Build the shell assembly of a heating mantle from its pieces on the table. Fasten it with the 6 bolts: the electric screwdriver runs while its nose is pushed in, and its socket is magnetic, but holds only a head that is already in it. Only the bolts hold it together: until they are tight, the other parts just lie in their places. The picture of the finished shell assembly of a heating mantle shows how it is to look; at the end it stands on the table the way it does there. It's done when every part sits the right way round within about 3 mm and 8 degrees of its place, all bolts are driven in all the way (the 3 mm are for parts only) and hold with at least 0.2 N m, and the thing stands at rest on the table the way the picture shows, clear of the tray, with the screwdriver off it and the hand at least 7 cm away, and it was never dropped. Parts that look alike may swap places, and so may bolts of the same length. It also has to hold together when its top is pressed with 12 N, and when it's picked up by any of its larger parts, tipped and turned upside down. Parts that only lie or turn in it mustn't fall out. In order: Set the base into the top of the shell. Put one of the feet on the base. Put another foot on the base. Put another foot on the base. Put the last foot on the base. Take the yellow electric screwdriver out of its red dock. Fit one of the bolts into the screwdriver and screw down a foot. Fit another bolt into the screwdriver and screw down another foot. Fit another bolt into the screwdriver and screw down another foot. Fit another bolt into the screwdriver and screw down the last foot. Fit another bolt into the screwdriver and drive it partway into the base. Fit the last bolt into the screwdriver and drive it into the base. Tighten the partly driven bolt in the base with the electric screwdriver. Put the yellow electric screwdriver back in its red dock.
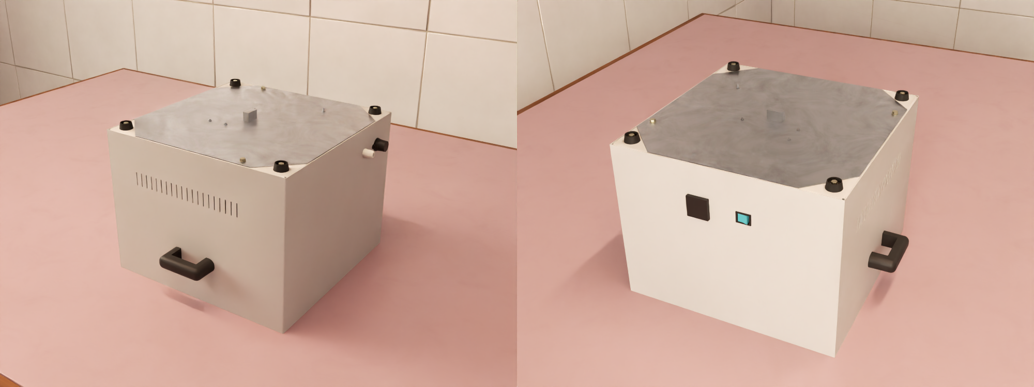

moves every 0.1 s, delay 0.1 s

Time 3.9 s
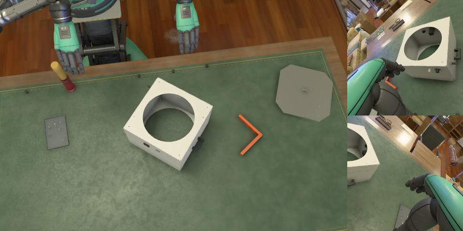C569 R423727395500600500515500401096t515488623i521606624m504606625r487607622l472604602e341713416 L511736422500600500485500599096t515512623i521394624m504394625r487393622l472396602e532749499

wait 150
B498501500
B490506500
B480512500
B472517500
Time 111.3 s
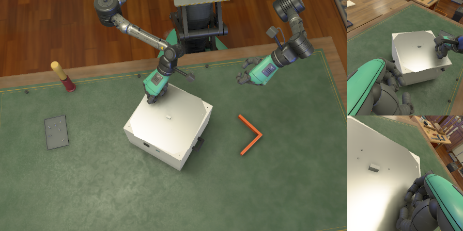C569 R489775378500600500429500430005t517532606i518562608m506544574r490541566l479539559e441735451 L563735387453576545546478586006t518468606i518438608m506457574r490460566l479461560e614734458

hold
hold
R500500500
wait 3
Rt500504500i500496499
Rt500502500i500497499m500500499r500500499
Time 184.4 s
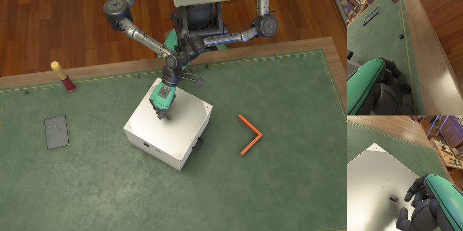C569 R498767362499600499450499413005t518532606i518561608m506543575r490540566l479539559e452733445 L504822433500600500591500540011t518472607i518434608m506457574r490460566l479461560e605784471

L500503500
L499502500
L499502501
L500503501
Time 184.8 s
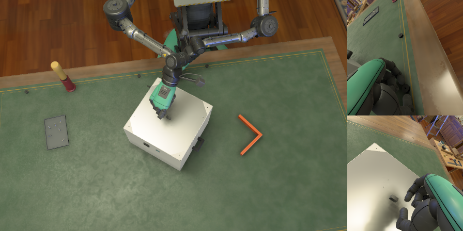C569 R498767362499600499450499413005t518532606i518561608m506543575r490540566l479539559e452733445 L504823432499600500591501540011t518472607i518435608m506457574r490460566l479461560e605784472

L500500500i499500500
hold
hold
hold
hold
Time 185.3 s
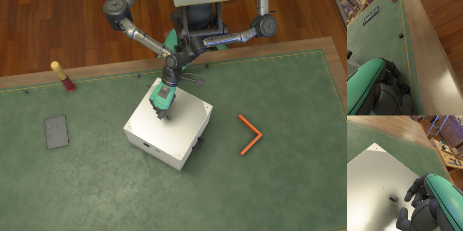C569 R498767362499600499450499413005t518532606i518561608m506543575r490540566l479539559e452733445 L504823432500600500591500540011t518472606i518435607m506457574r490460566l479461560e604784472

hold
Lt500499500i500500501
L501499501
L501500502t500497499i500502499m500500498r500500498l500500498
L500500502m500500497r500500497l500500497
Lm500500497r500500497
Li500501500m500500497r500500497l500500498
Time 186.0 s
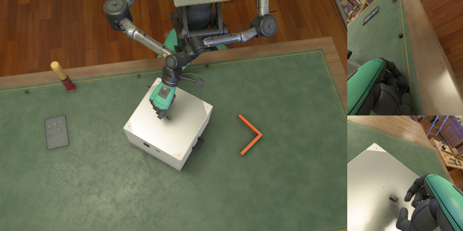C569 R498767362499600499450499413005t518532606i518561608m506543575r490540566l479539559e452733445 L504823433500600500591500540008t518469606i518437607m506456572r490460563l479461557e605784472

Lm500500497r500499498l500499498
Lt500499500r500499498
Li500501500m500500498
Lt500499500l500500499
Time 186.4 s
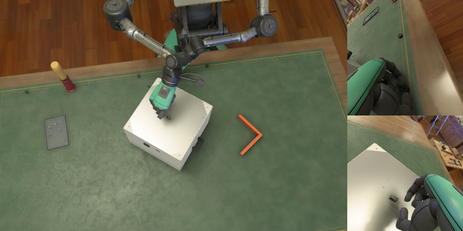C569 R498767362499600499450499413005t518532606i518561608m506543575r490540566l479539559e452733445 L504823433500600500591500540006t517468606i518437607m506456569r490459561l479460555e605784472

Lt500499500i500502500
hold
Lt500499500
Lt500498500
L500501500
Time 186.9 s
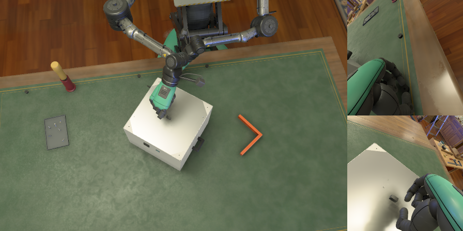C569 R498767362499600499450499413005t518532606i518561608m506543575r490540566l479539559e452733445 L504823433500600500591500540005t517467606i518438607m506456568r490459561l479460555e605784472

Li500502500
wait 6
Lt500498499
hold
L500500500e491519515
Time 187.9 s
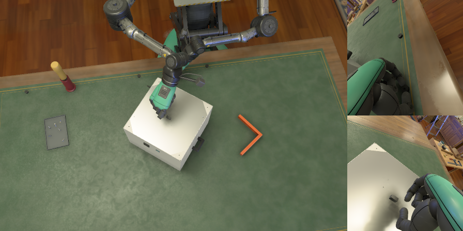C569 R498767362499600499450499413005t518532606i518561608m506543575r490540566l479539559e452733445 L504823433499600500591501540004t517467606i518439607m507456568r490459561l479460555e605784472

L500496500
L500491500
L500487499
L500488500i500502499
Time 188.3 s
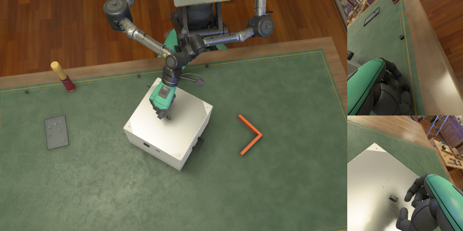C569 R498767362499600499450499413005t518532606i518561608m506543575r490540566l479539559e452733445 L504820433499600500591501540004t517467606i518439608m507456568r490459561l479460555e602788475

hold
L500497501
hold
L500499500
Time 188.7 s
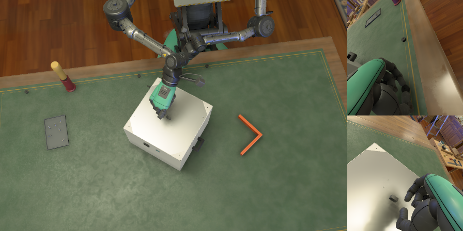C569 R498767362499600499450499413005t518532606i518561608m506543575r490540566l479539559e452733445 L504818433500600500591500540004t517467606i518439608m507456568r490459561l479460555e602787474

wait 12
Lt501499500
hold
hold
hold
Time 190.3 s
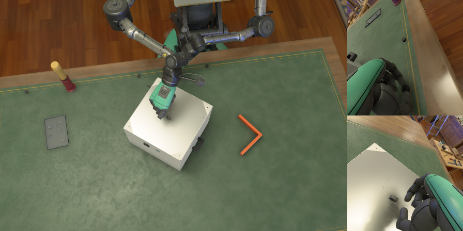C569 R498767362499600499450499413005t518532606i518561608m506543575r490540566l479539559e452733445 L504818433500600500591500540004t518467606i518439607m507456568r490459561l479460555e602787474

hold
Lt500498499
Li500502499
hold
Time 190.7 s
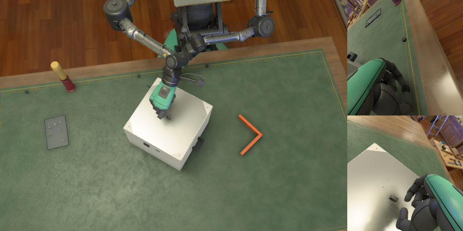C569 R498767362499600499450499413005t518532606i518561608m506543575r490540566l479539559e452733445 L504818433500600500591500540004t518467606i518439607m507456568r490459561l479460555e602787474

hold
hold
hold
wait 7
Lt499498499
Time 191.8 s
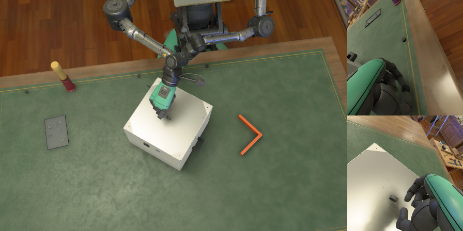C569 R498767362499600499450499413005t518532606i518561608m506543575r490540566l479539559e452733445 L504818433500600500591500540004t518467606i518439607m507456568r490459561l479460555e602787474

hold
hold
hold
hold
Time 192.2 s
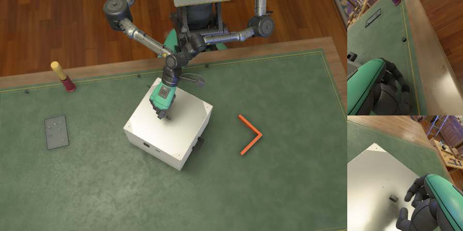C569 R498767362499600499450499413005t518532606i518561608m506543575r490540566l479539559e452733445 L504818433500600500591500540004t517467606i518439607m507456568r490459561l479460555e602787474

hold
hold
hold
hold
Lt501498499
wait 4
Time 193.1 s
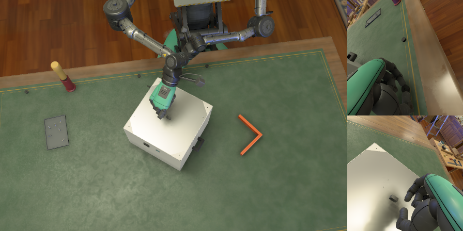C569 R498767362499600499450499413005t518532606i518561608m506543575r490540566l479539559e452733445 L504818433500600500591500540004t518467606i518439607m507456568r490459561l479460555e602787474

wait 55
Lt499498499
hold
hold
Lt500498500
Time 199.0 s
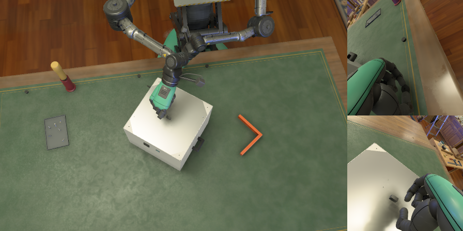C569 R498767362499600499450499413005t518532606i518561608m506543575r490540566l479539559e452733445 L504818433500600500591500540004t517467606i518439607m507456568r490459561l479460555e602787474

hold
hold
Ri500501500 Lt501498499
R500495500t500499500
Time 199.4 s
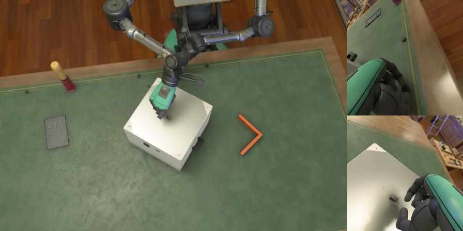C569 R498767362499600499450499413005t518532606i518561608m506543575r490540566l479539559e452733445 L504818433500600500591500540004t517467607i518439607m507456568r490459561l479460555e602787474

R500488500
R501477500t500496500i500504500
R501468501t500498500i500501500
R501469501t500496500i500504500
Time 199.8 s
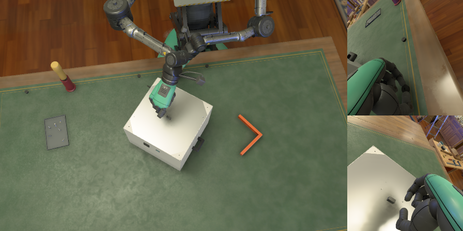C569 R498763361499600499450499413007t518531606i518563608m506543575r490540566l479539559e452732445 L504818433500600500591500540004t517467606i518439607m507456568r490459561l479460555e602787474

R500477501
R500488500i499502500
R500495500
R500499500
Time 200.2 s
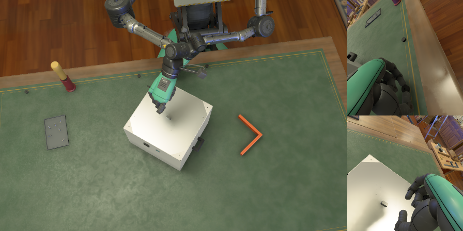C569 R498753362499600499450499413013t518527606i517566608m506543575r490540566l479539559e454728444 L504818433500600500591500540004t517467606i518439607m507456568r490459561l479460555e602787474

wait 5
Li500502500
hold
hold
hold
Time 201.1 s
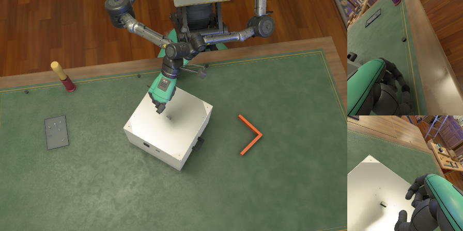C569 R498753362499600499450499413013t518527606i517566608m506543575r490540566l479539559e454728444 L504818433500600500591500540004t517467606i518439608m507456568r490459561l479460555e602787474

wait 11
L501495500501499501500
L503488500502499502500
L514484498508496508500
L526483496517491516500
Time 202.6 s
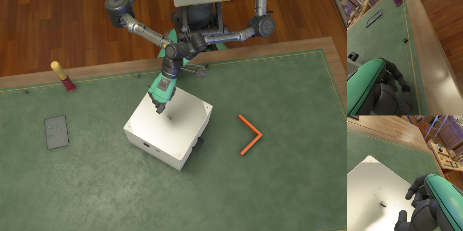C569 R498753362499600499450499413013t518527606i517566608m506543575r490540566l479539559e454728444 L504815433497600502591502541003t518466606i518440608m507456568r490459561l479460555e604788475

L535485495522489521500t500498499
L537486495523488522500
L537487496523488522500
L536487496524488522500i500502499
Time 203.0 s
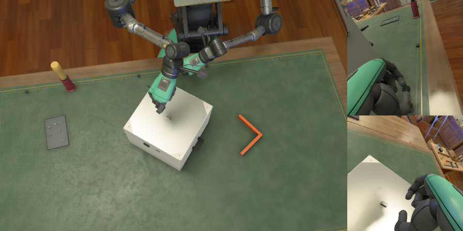C569 R498753362499600499450499413013t518527606i517566608m506543575r490540566l479539559e454728444 L518809432466590528581513558003t518466606i518440608m507456568r490459561l479460555e617793485

L536487497524489523500
L536488497523489523500
L537489498523488522500
L536490498524488522500
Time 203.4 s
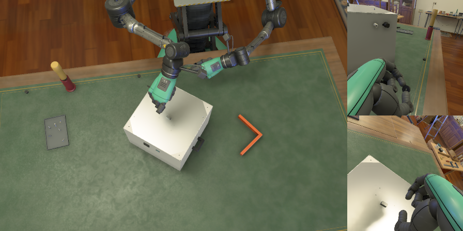C569 R498753362499600499450499413013t518527606i517566608m506543575r490540566l479539559e454728444 L531802431434561544565516575003t517466606i518440607m507456568r490459561l479460555e624798498

L535490498524489522500
L535490498523489523500
L534490498523489523500
L534490498524489523500
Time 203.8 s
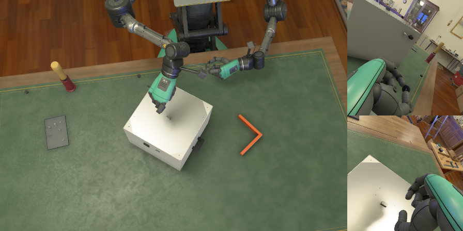C569 R498753362499600499450499413013t518527606i517566608m506543575r490540566l479539559e454728444 L544797431415526545549509587003t517466606i518440607m507456568r490459561l479460555e626801508

L533489498524489522500
L533488499523488522500i500501500
L530489500521489521500
L526491501518491518500
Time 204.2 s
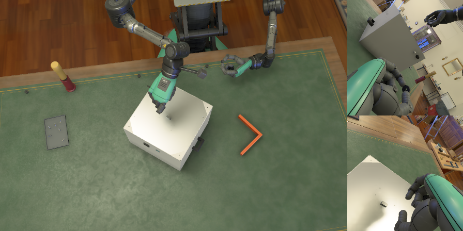C569 R498753362499600499450499413013t518527606i517566608m506543575r490540566l479539559e454728444 L560790430407479529531490594003t517466606i518440607m507456568r490459561l479460555e626804524

L519493501513494514500
L512496501509496509500
L506498501505498505500
hold
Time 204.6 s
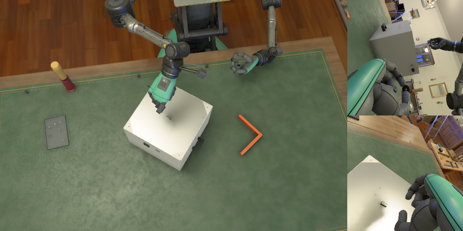C569 R498753362499600499450499413013t518527606i517566608m506543575r490540566l479539559e454728444 L567787430410459515526478594003t517466606i518440607m507456568r490459561l479460555e625804530

hold
hold
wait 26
R501500500
R506501497498497498500
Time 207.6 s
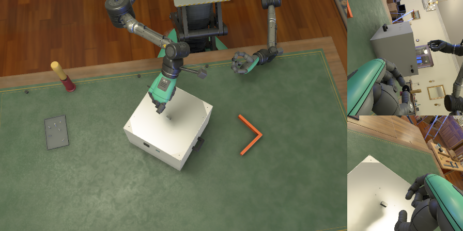C569 R498753362499600499450499413013t518527606i517566608m506543575r490540566l479539559e454728444 L567787430411458515526478594003t517466606i518440607m507456568r490459561l479460555e625804530

R514503495495492496500
R528507499489485492500e485509506
R540508508485479488500 Le503498500
R542507525483476486500
